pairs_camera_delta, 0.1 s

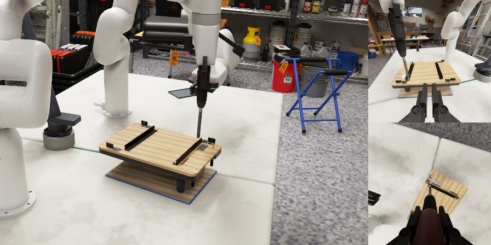R 52 -123 1061, -3 91 42, -1 42 -91, 33. L 42 -113 1269, -50 49 -71, -86 -25 44, 8. Camera 610, 5 -91 -40

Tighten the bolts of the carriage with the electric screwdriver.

R: position x=+9 y=-8 z=-4 grip=-33 | L: position x=+0 y=+0 z=+0 rotation rx=+0.1 ry=+0.0 rz=+0.0 grip=+1
